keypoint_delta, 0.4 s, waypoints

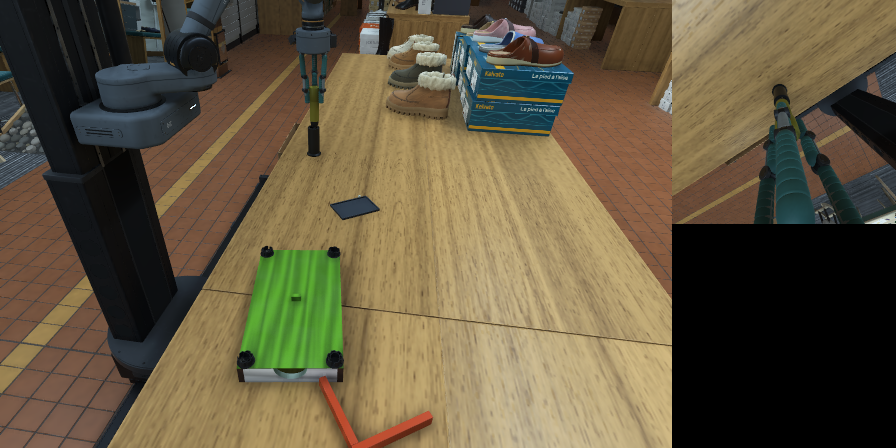R -60 414 1304, 1 100 -2, -2 -2 -100, 34. Base. Camera 610, 1 57 82, 100 -2 0

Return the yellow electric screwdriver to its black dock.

R499512498499500494499501512 B500499500
